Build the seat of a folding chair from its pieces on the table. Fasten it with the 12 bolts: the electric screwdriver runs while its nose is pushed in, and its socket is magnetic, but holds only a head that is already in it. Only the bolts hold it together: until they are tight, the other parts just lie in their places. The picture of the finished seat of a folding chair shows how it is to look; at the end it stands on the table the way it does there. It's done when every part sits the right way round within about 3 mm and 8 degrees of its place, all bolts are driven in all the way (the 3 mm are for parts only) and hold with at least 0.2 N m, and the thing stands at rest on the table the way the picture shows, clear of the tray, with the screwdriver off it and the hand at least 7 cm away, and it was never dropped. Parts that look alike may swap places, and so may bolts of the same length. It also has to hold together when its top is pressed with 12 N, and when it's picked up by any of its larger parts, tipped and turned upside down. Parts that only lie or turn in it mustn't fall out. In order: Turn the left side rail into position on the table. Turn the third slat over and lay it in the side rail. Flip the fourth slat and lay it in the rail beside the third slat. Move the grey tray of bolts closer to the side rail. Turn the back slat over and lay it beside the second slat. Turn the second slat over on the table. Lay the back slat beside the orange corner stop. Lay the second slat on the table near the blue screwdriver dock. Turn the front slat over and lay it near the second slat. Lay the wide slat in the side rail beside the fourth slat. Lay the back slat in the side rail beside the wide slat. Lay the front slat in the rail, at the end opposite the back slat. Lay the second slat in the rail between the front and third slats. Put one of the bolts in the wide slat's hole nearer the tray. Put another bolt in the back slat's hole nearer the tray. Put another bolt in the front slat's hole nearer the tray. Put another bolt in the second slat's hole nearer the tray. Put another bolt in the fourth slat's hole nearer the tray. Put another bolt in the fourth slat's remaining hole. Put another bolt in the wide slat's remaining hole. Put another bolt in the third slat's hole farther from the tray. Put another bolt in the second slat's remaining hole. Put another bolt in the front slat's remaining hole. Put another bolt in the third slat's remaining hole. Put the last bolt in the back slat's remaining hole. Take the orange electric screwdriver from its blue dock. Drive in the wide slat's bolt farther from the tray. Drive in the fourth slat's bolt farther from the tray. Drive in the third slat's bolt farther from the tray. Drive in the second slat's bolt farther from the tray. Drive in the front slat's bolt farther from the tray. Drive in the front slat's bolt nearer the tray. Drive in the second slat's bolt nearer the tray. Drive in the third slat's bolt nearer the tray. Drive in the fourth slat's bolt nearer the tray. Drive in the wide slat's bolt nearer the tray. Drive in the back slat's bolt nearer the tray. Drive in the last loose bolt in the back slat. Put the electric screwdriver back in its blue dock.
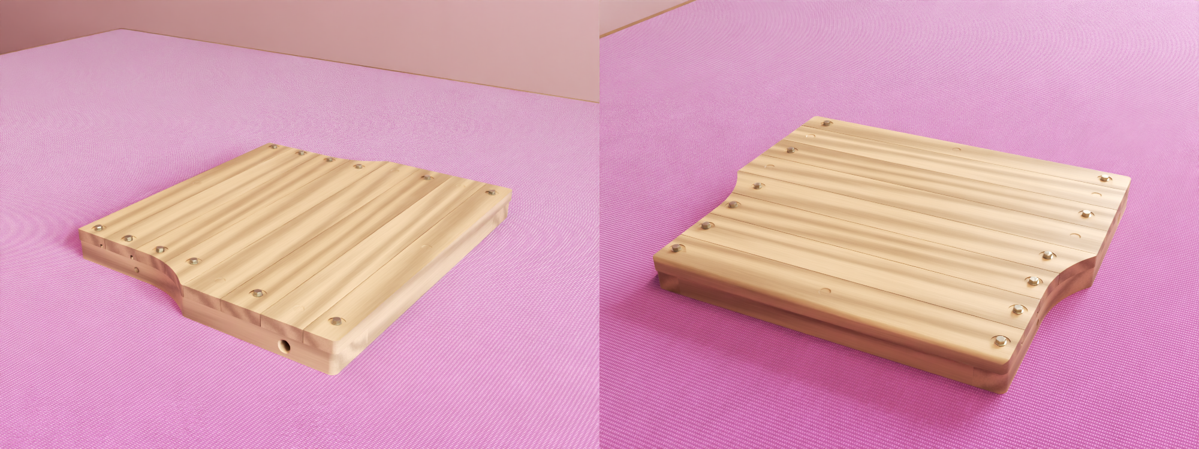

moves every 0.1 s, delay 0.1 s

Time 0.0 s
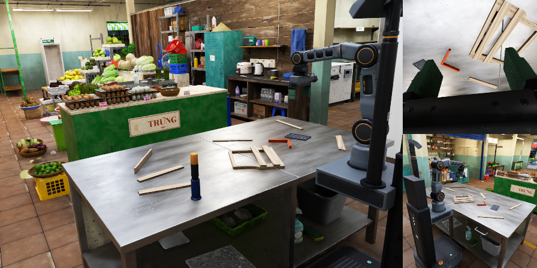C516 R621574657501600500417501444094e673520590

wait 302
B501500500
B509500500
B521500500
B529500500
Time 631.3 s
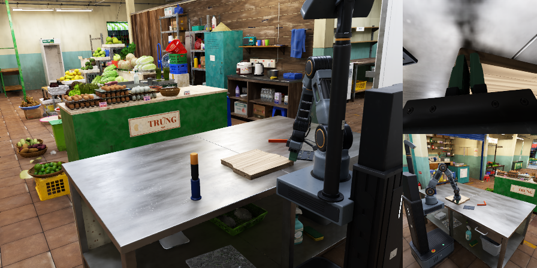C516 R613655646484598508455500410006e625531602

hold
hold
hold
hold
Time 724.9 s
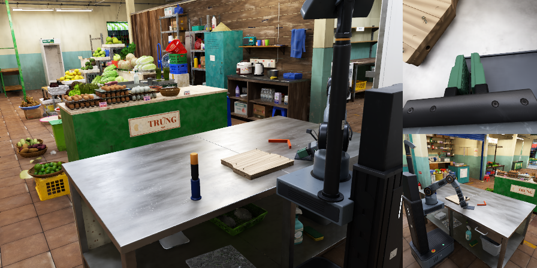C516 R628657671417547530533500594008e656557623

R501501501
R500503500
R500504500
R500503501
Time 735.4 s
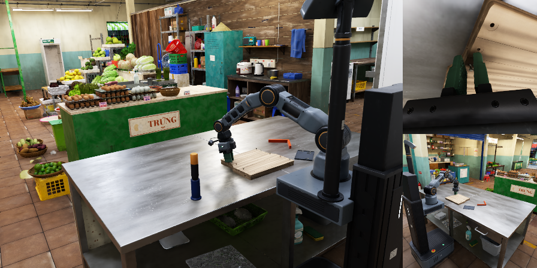C516 R530653649516598492545500589014e577560606

R539484511505499510500
R548490514507499513500
R550494514507499513500
R550497514507499513500
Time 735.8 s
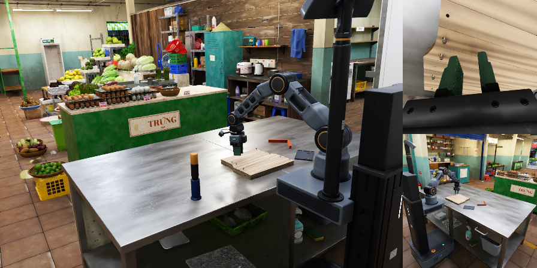C516 R545646654502600499544500590026e590545604

R550497515507499513500
R549497514506499513500
R547498513506499512500
R544499512506499511500
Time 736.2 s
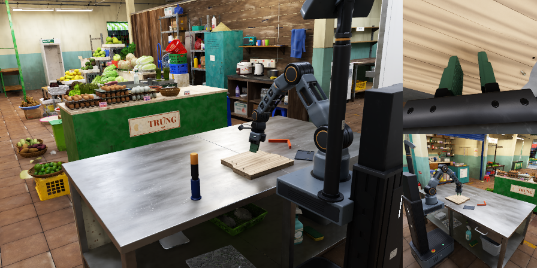C516 R566645660482598508542500591026e605536603

R541498511505499510500
R538498511505499509500
R537499512505499510500
R540500512505499511500
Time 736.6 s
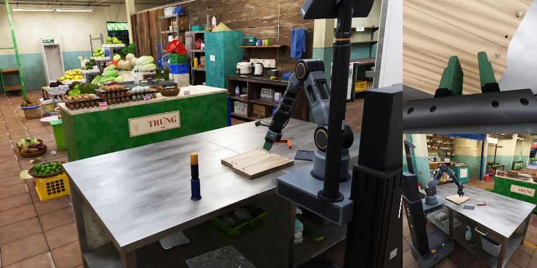C516 R584644665466593515541500591026e617534604

R545500513506498512500
R548499515507498513500
R550499516507499513500
R551502516506499513500
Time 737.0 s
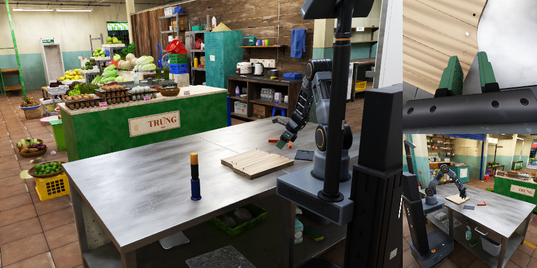C516 R603644671449584521539500592026e629535608

R550503515506499513500
R551504514506499514500
R552504513507499514500
R552503513507499513500
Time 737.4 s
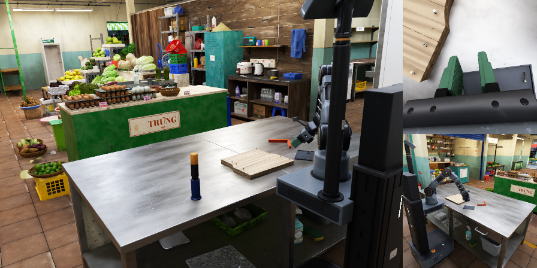C516 R625645679433569527538501593026e644543615

R551502514506499513500
R546508512505499512500
R537515510504499510500
R521518506502499506500
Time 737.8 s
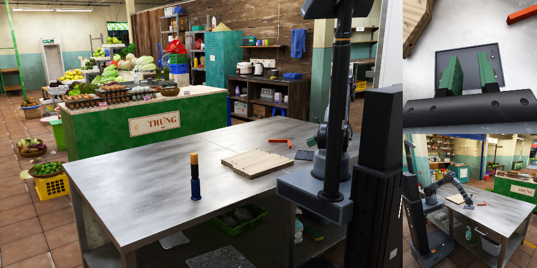C516 R647646685420552531536500593026e660557620

R508516502501500502500
R501509500
R500503500
hold
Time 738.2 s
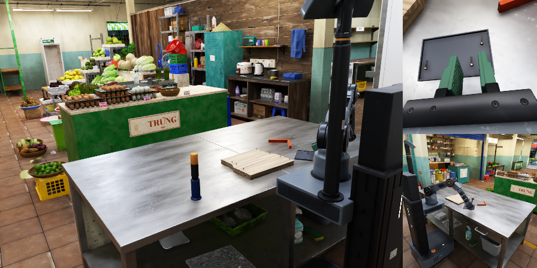C516 R652653686417547531536500593026e665565623

hold
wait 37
R499500500500500500486
R493503503
R486507506
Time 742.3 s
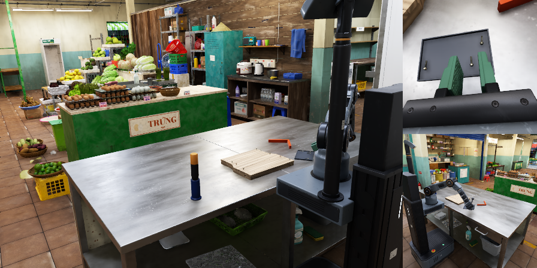C516 R652653686418547532536500593026e665565623

R486511505
R492511503
R497510501
R499508500
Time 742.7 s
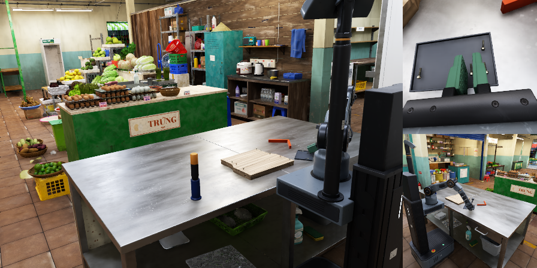C516 R647657688418547531536500593012e663568625

R500504500
hold
hold
R500503500500500500488
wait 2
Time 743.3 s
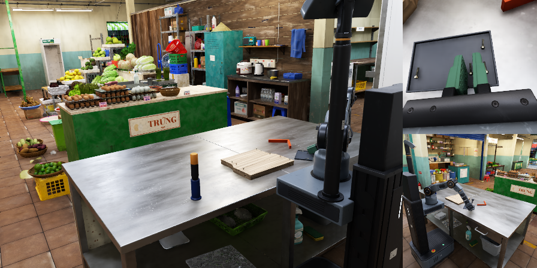C516 R647658688417546532536500593012e664569625

hold
hold
hold
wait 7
R498495499499500499500
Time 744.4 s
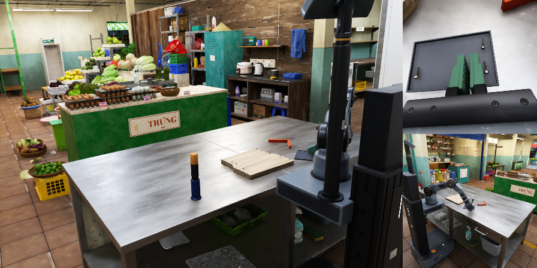C516 R647658688417546532536500593006e664569625

R495483498499500498500
R484474497498500495500
R470473494497500492500
R458480492495499489500
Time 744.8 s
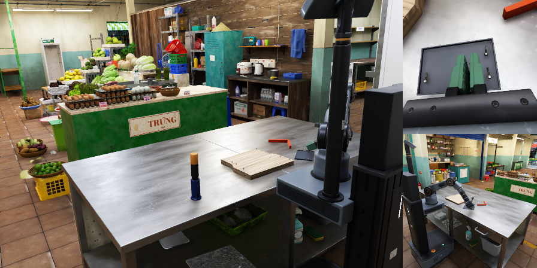C516 R644652687419550531536500593006e660562623

R452488490494499487500
R450492488494500487500
R451493486494500486500
R451494486495500486500
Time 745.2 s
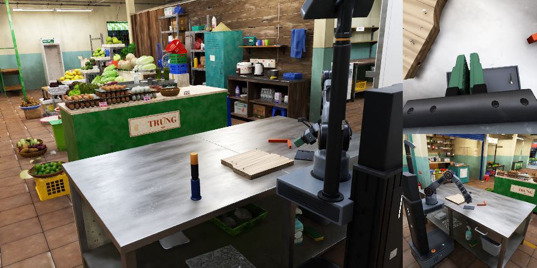C516 R624646683430566527536500593006e645547618

R450495486495500487500
R450497486494500487500
R451497487494500486500
R452498488494500486500
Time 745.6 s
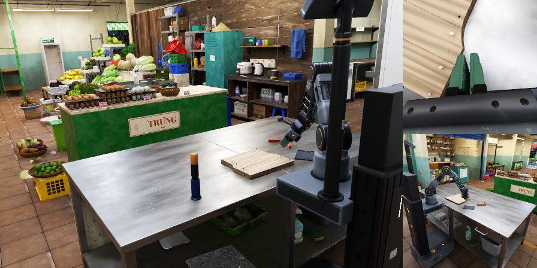C516 R603644676445581521536500593006e630538612

R455499488494500487500
R457499489495500489500
R458497489495500489500
R458496489495500489500
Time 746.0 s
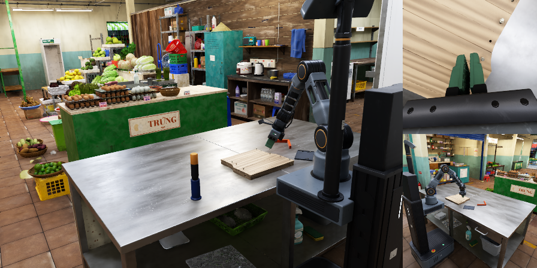C516 R583643670463592514536500593006e617536607

R458497489495500489500
R457499489495500488500
R454499488494500487500
R452499488494501486500
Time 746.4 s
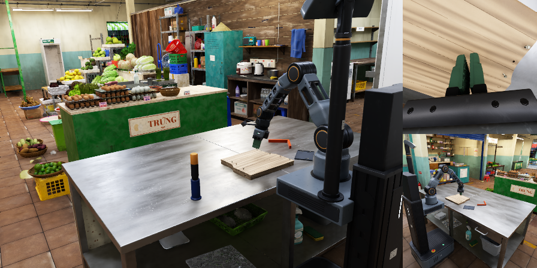C516 R565642665480598508535500594006e605537605

R451500488494501486500
R451500487494500487500
R452500486494500487500
R457506487495500488500
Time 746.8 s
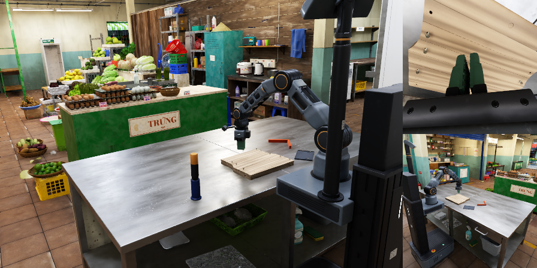C516 R544642659501600500536500593006e590546606

R463514490496500490500
R475518494497500493500
R489518497
R498512499
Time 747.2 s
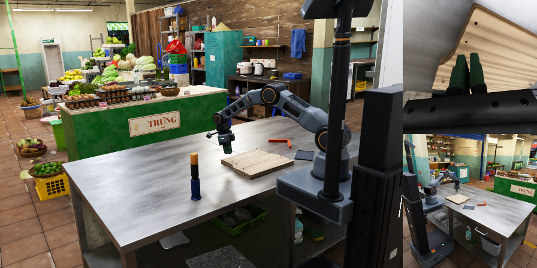C516 R528646655517598494536500593006e577561607

hold
hold
hold
hold
hold
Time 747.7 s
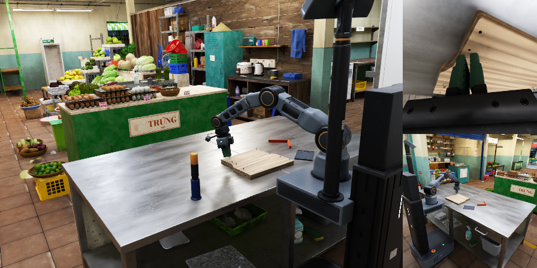C516 R528649654517598494536500593006e576562607

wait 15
R497503501
R493507504
R491510504
R494509502
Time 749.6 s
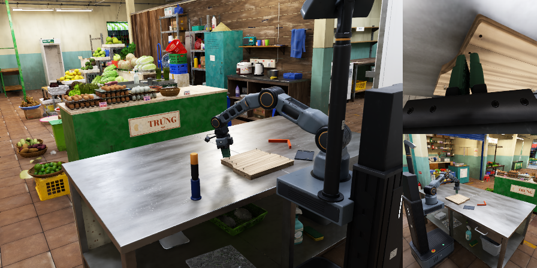C516 R526651655517598494536500593006e575565608

R498506501
R499505501
R500504501
hold
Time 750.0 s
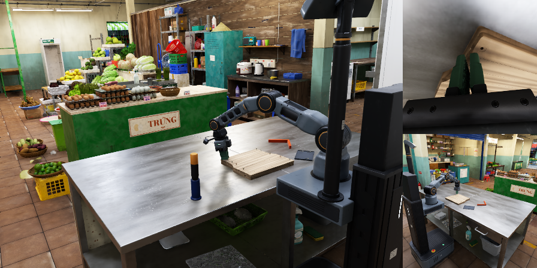C516 R525654656517598494536500593006e574568609

hold
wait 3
R499500500
R499501500
R500502499
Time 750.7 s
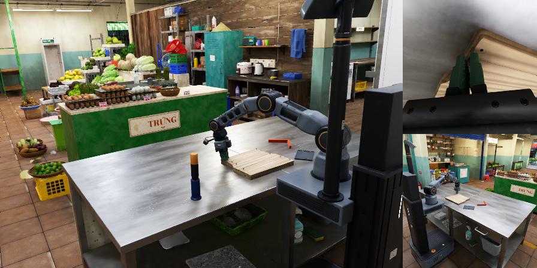C516 R525654656517598494536500593006e574569609

R500502499500500500514
R500502500500500500508
hold
R500500500
